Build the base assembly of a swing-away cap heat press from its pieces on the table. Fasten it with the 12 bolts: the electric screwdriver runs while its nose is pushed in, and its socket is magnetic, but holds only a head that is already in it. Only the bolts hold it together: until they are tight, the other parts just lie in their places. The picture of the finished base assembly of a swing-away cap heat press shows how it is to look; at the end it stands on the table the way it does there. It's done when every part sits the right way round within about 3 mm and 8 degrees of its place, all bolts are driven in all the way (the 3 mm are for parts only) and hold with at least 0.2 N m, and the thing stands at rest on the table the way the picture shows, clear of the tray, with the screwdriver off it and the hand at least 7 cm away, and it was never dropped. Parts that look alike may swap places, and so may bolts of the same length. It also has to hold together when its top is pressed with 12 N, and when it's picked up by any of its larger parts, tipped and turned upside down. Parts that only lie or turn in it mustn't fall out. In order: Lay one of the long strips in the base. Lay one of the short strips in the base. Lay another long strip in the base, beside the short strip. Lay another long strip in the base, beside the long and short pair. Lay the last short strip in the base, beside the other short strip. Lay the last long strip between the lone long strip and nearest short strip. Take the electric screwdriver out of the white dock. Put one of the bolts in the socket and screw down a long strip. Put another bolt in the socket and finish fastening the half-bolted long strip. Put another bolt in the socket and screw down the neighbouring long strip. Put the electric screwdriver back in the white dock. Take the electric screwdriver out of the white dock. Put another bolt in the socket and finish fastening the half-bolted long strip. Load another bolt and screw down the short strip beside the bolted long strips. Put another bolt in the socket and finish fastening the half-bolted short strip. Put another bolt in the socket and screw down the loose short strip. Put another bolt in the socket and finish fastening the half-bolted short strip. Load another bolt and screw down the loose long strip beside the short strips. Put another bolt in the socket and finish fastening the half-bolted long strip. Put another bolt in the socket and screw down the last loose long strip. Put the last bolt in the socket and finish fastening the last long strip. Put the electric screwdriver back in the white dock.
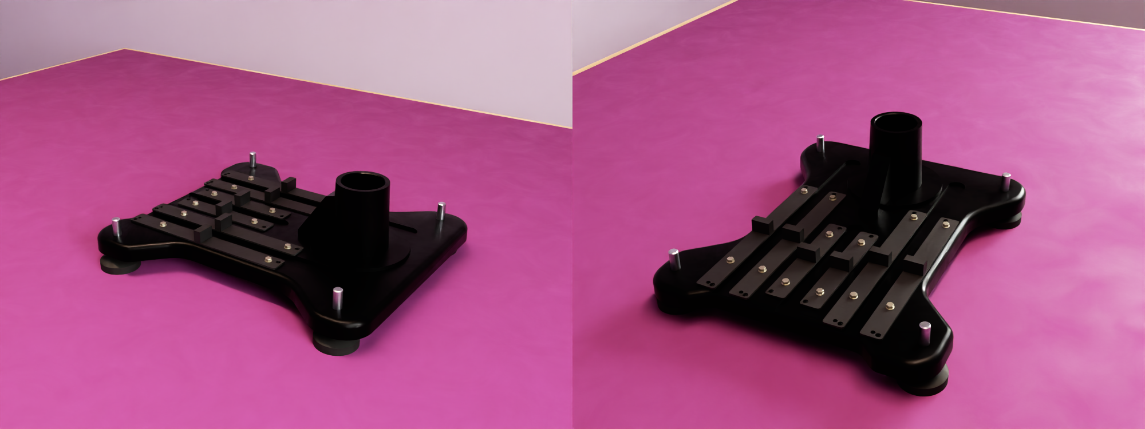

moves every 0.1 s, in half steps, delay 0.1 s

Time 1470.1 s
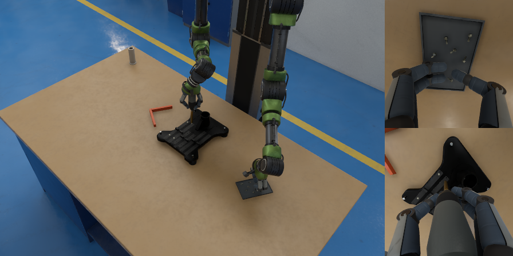C545 R506789573508600504599492511019t500476645i512513646m488513646e515745658 L580828482499600500472499596008t500513630i512488631m488488631e592738544

R501504504
R500504502
R500504502
hold
R500502502
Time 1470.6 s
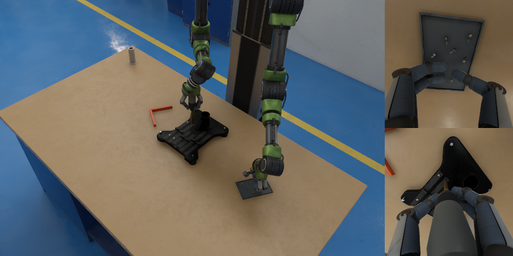C545 R506791573508600504599492511019t500476645i512513646m488513646e515744659 L580828482499600500472499596008t500513630i512488631m488488631e592738544

R500504502
R499504504
R499504504
R500504502
R500504502
